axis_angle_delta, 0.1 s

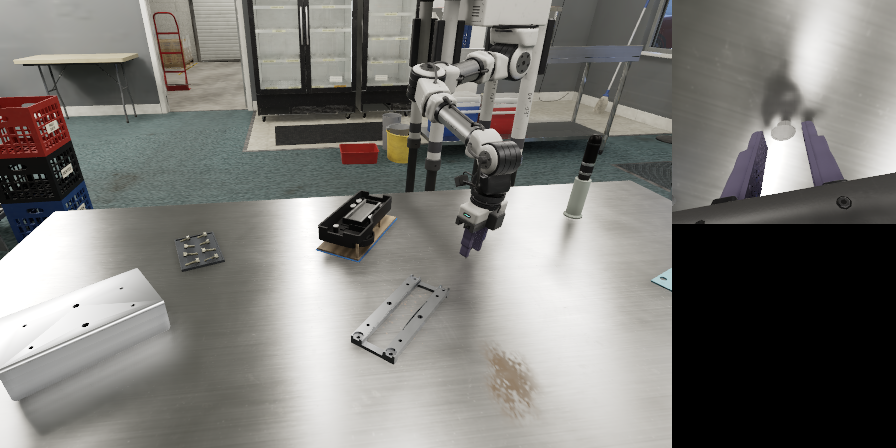R 746 -278 30, -10 -6 -99, -51 86 0, 34. Base. Camera 1502 -672 520, -88 10 -47, 11 99 -1

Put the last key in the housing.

position: 0.0 0.0 0.0; rotation: -0.61 0.79 0.00 1.6; gripper: 2.0
base: 0.0 0.0 0.0
